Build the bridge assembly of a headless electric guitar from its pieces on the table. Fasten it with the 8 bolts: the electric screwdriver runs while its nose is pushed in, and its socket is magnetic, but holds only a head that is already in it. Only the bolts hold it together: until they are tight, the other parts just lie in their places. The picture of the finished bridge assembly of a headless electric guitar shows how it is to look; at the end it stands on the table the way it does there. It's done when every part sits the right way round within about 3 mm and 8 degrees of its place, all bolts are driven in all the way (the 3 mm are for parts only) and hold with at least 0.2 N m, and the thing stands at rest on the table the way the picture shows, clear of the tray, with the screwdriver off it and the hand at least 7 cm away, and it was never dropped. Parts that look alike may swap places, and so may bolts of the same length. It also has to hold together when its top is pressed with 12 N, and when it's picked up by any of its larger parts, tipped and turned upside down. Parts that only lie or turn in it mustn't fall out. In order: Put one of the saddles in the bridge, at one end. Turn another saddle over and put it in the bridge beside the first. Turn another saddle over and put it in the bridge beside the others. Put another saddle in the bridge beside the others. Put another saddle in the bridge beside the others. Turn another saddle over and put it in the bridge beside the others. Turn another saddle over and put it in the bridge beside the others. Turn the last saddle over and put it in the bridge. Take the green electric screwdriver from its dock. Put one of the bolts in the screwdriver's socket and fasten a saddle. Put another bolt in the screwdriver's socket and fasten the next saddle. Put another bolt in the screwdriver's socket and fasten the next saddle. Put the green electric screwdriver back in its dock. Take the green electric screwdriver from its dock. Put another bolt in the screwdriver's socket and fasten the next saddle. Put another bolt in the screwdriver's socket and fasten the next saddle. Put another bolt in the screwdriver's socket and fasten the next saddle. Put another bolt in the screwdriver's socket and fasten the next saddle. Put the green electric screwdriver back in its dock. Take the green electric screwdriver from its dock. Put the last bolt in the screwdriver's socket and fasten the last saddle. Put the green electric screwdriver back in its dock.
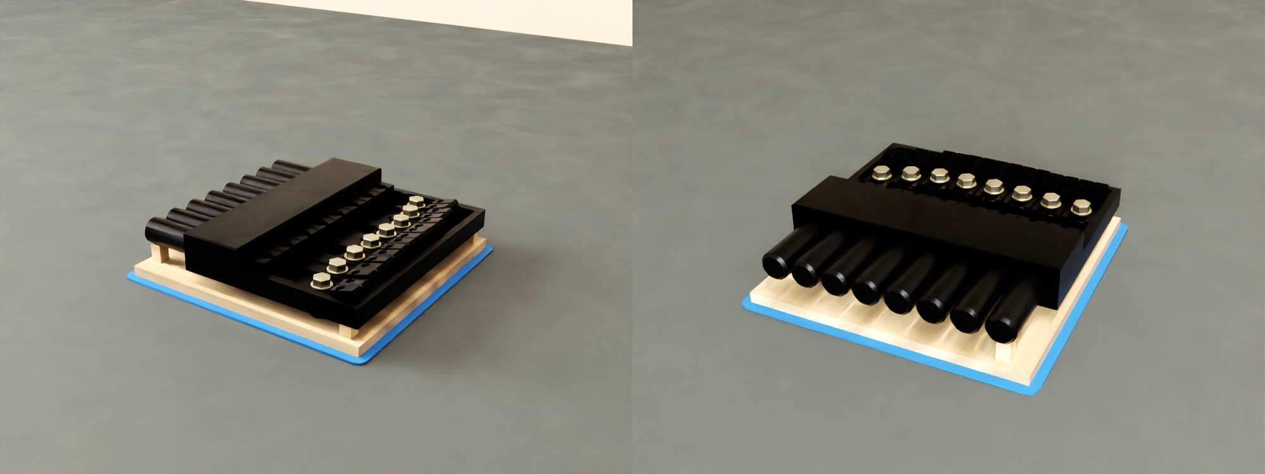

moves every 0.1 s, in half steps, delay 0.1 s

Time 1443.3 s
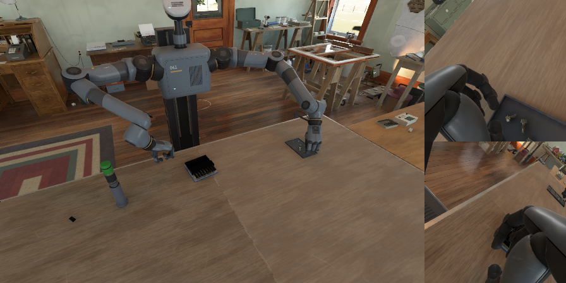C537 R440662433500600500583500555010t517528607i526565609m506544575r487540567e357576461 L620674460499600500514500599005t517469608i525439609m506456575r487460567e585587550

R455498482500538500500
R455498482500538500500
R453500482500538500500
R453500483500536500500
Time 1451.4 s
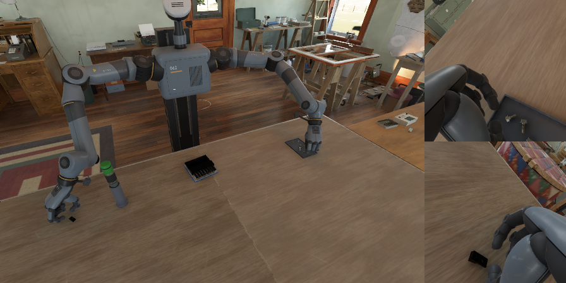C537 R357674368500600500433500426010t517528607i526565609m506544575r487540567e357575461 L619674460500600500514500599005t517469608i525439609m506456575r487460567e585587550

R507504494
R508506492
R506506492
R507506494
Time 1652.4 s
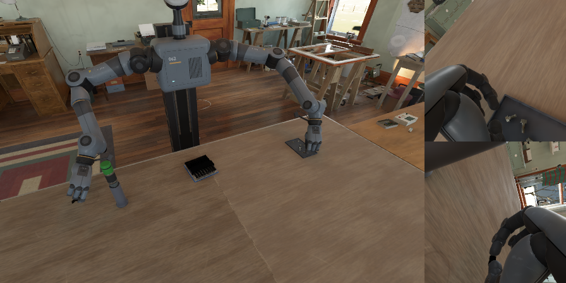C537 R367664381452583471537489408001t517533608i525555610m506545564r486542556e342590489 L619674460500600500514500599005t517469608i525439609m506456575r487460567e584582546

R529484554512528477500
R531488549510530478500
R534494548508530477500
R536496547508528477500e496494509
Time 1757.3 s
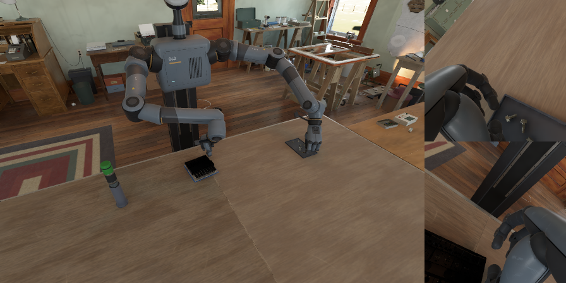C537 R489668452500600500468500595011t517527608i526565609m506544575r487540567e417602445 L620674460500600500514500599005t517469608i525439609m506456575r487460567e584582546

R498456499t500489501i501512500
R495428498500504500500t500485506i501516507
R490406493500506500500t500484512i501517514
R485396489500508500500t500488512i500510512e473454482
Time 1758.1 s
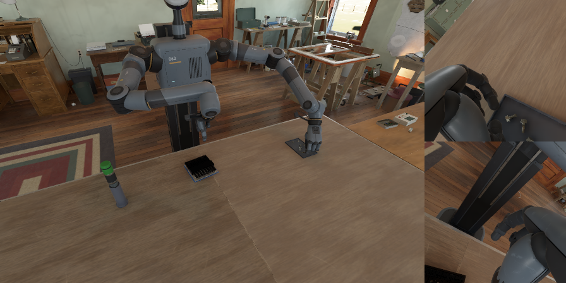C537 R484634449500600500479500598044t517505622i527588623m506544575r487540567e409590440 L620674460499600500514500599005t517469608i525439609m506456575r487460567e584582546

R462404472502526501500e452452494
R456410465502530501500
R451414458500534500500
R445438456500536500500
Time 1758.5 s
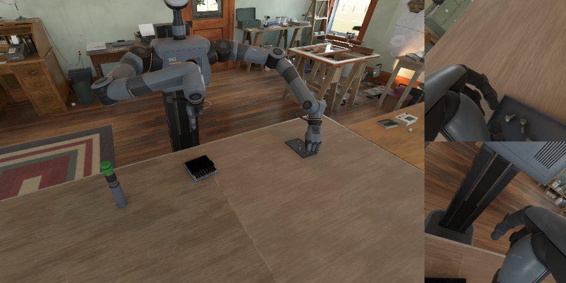C537 R476614442500600500499500600045t517504623i527589624m506544575r487540567e398580439 L619674460500600500514500599005t517469608i525439609m506456575r487460567e584582546

R442468457501538503500
R442490459502538501500
R442498457500538500500
R444502458500536500500e440482526
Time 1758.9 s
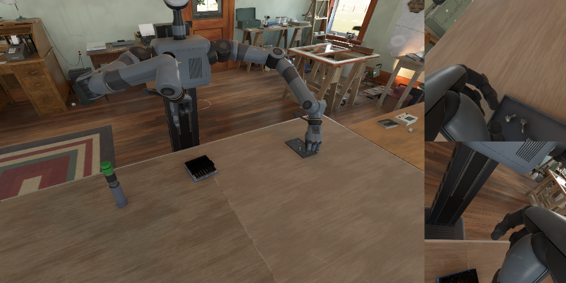C537 R464607433500600500527500596046t517504623i527589624m506544575r487540567e384575442 L620674460499600500514500599005t517469608i525439609m506456575r487460567e584582546

R446502459502536501500
R446500459502538501500
R444500458500538500500
R444500458499536502500
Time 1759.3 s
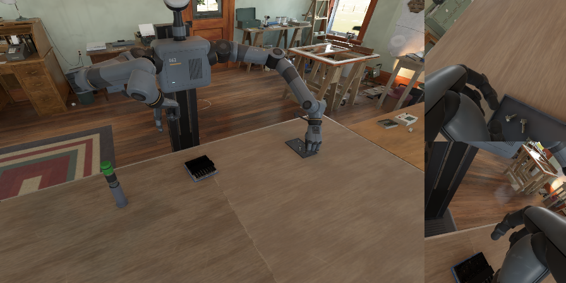C537 R452607424500600501552499585046t517504623i527589624m506544575r487540567e372572448 L620674460500600500514500599005t517469608i525439609m506456575r487460567e584583547

R443498455499536502500
R443500455500538500500
R445500456500538500500e465476530
R446500459498536499500
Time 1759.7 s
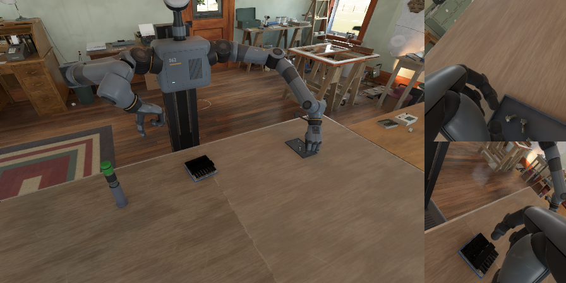C537 R440607415500600501574499567046t517504623i527589624m506544575r487540567e363569455 L620674460500600500514500599005t517469608i525439609m506456575r487460567e584583547

R444500458498538499500
R446500459500538500500
R446498459499536502500
R443502460499536502500
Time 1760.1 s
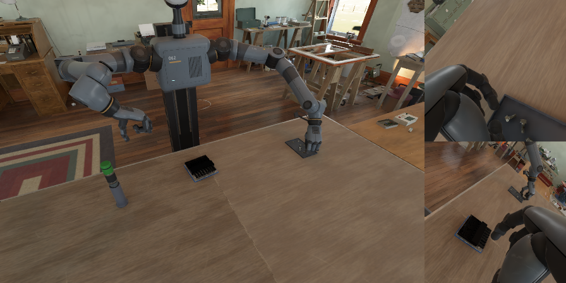C537 R429607406500600501590499544046t517504623i527589624m506544575r487540567e357565461 L619674460500600500514500599005t517469608i525439609m506456575r487460567e584582546

R443508460500538500500
R444512458500538500500
R446518459500536500500
R446518459500536500500
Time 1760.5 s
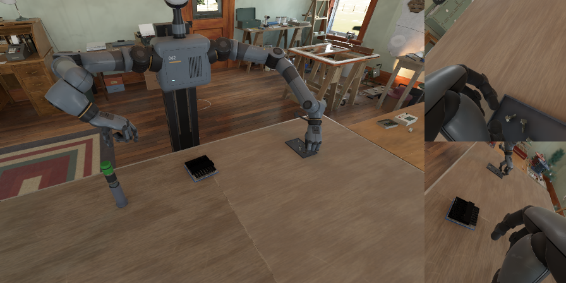C537 R417609397500600501598500518046t517504623i527589624m506544575r487540567e354562466 L619674460500600500514500599005t517469608i525439609m506456575r487460567e584582546

R444514458500538500500
R453512464497532501500
R462512472497524501500
R477510483500516500500
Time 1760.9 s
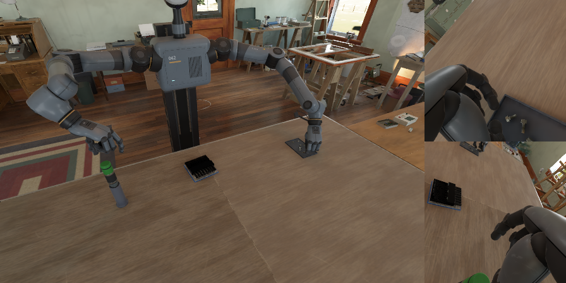C537 R407612388500600500600500493046t517504623i527589624m506544575r487540567e352561468 L619674460500600500514500599005t517469608i525439609m506456575r487460567e584582546

R492504492500506500500
hold
R502500501
hold
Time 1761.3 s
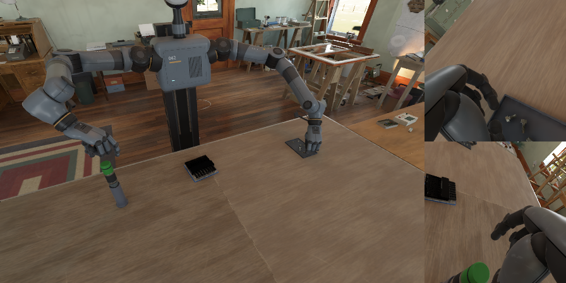C537 R405613387500600500599500488046t517504623i527589624m506544575r487540567e352561469 L620674460500600500514500599005t517469608i525439609m506456575r487460567e584582546

hold
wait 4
Rt500498500i500503501m500500505
Rt500493500i501508501m500502520
Rt500487500i501513500m500529543
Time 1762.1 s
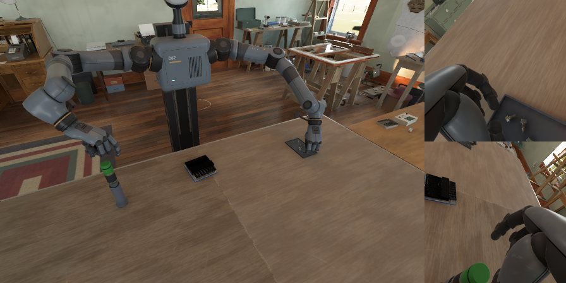C537 R405613387500600500599500488046t517504623i527590624m506543576r487540567e352561469 L620674460500600500514500599005t517469608i525439609m506456575r487460567e584582546

Rt500486499i501512499m500555543
Ri501507500m500553528
Rt501495499i500503499m500534508
Ri500502500m500517500
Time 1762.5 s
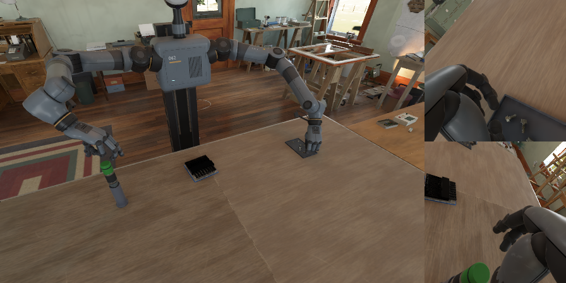C537 R405613387500600500599500488091t516489622i529604624m506590625r487540567e352561469 L620674460500600500514500599005t517469608i525439609m506456575r487460567e584582546

Rm500509499
hold
hold
hold
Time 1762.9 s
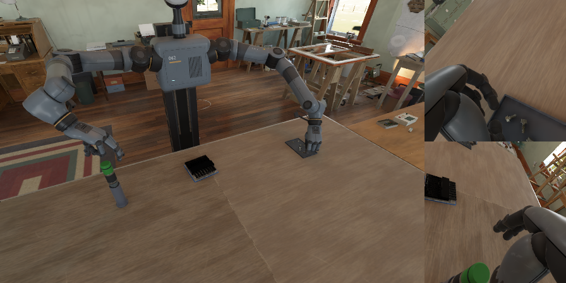C537 R405613387500600500599500488096t517487622i529606623m506607625r487540567e352561469 L620674460500600500514500599005t517469608i525439609m506456575r487460567e584582546

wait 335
R500504500t500503501i499492502m500497500
R500524500t500509502i499487502m500491500
R498546499t500511502i499485501m500488500
R498560499t500510501i499495500m500488500
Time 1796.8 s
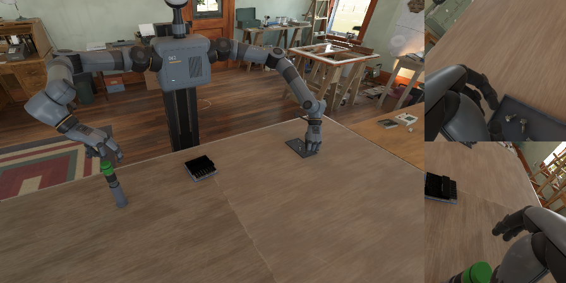C537 R405617387500600500599500488089t517492623i528596625m506601625r487540567e352561469 L620674460500600500514500599005t517469608i525439609m506456575r487460567e584582546

R497562501t499504500i500497500m500495500e502512495
R497562501t499503500i500499500m500495500
R498556499t500503500
R500546500t500504500
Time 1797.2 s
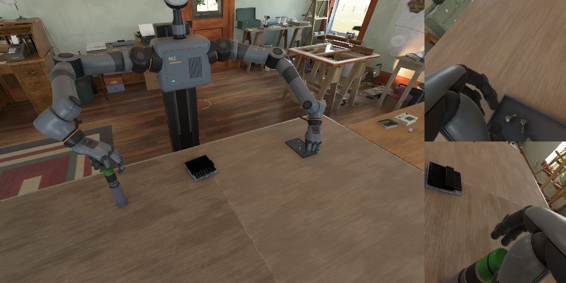C537 R404630387500600501599500488075t517500624i528591625m506592625r487540567e352565467 L620674460500600500514500599005t517469608i525439609m506456575r487460567e584582546

R501530498t500501500i500501500m500500499
R501518498t500503500i500499500m500498500r500500499
R501510498t500507501i500496500m500495500r500500497
R500504500t500511500i500494500m500493500
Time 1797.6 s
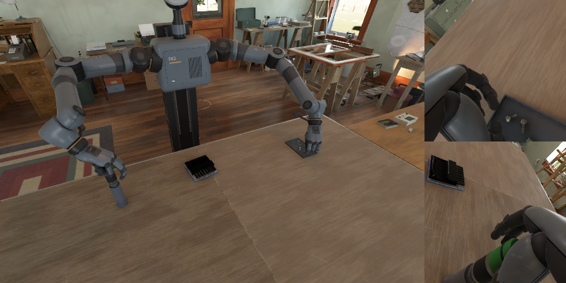C537 R405636386500600500599500488070t517503624i528590625m506590624r487540566e353568466 L620674460500600500514500599005t517469608i525439609m506456575r487460567e584582546

Rt500510500i500494500r500500497
R500500500t500495499i500503500m500504500r500500502
Rr500500503
hold
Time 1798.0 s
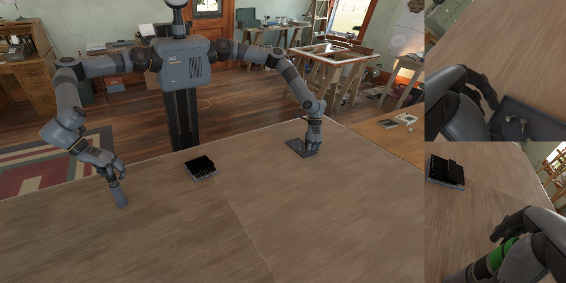C537 R405637386500600500599500488061t517509624i527587625m506587624r487540565e353569466 L620674460500600500514500599005t517469608i525439609m506456575r487460567e584582546

hold
Rt500499500
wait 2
Rt500504500i500498500m500497500
Rt500505500i500497500m500495500
Rt500505500m500495500
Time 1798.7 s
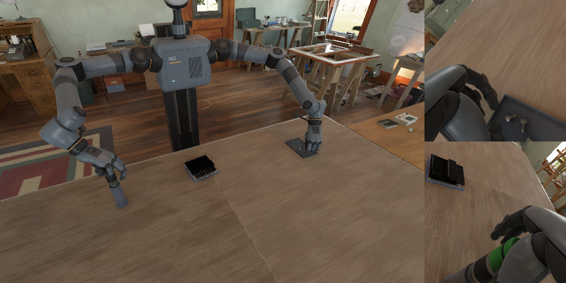C537 R405637386500600500599500488067t517505624i527589625m506589624r487540567e353569466 L619674460500600500514500599005t517469608i525439609m506456575r487460567e584582546

Rt500505500i500497500m500495500
Rt500504500i500496500m500495500
Rt500504500m500495500
Rt500504500i500496500m500495500
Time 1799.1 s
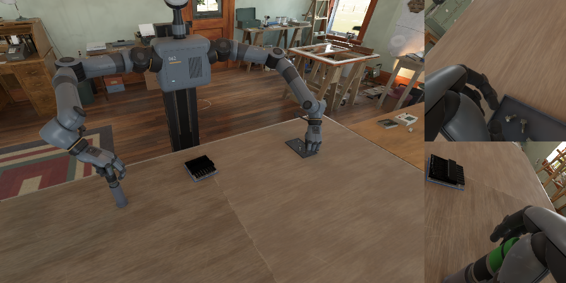C537 R405637386500600500599500488056t517511624i527585625m506582625r487540567e353569466 L619674460500600500514500599005t517469608i525439609m506456575r487460567e584582546

Rt500504500i500496500m500495500
Rt500504500i500496500m500495500
Rt500504500i500495500m500495500
Rt500504500i500495500m500495500
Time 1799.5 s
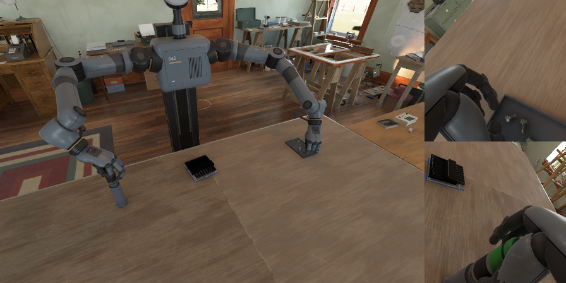C537 R405637386500600500599500488046t517515624i527580625m506576625r487540567e353569466 L620674460500600500514500599005t517469608i525439609m506456575r487460567e584582546

Rt500504500i499494500m500495500
Rt500499500i499494500m500495500
Rt500498500i499494500m500495500
Ri499494500m500495500
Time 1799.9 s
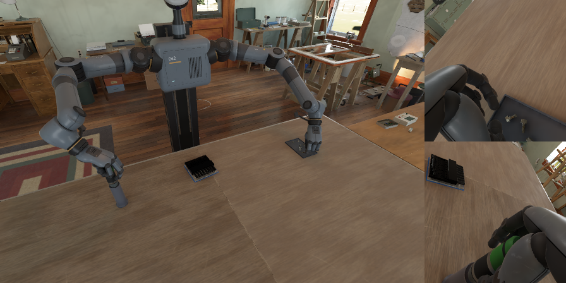C537 R405637386500600500599500488038t517516624i526573625m506570625r487540567e353569466 L619674460500600500514500599005t517469608i525439609m506456575r487460567e584582546

Ri499493500m500495500
Ri499493500m500495500
Ri499493500m500495500
Ri499493500m500495500
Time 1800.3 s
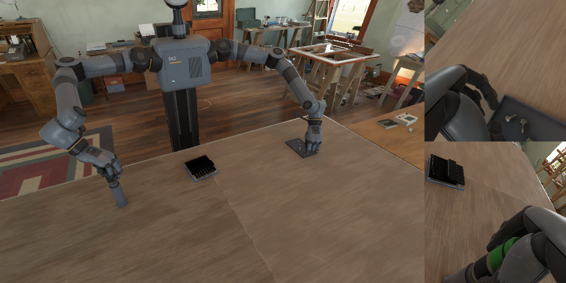C537 R405637386500600500599500488033t517515624i525565625m506564625r487540567e353569466 L620674460500600500514500599005t517469608i525439609m506456575r487460567e584582546

Ri499493500m500500499
Rt500504500i500497499m500499500
Rt501516498i500494497m500495498r500500499
Rt502526495i499490495m500490496r500500497
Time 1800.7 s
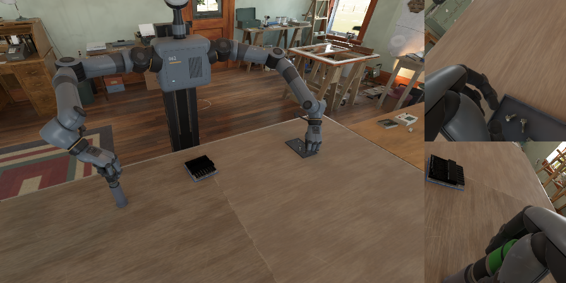C537 R405636386500600500599500488030t517514624i525561625m506562625r487540567e353569466 L620674460500600500514500599005t517469608i525439609m506456575r487460567e584582546

Rt503531492i499485494m500487494
Rr500500497
Ri499484495m500485494r500500497
Rr500500497
Rr500500497
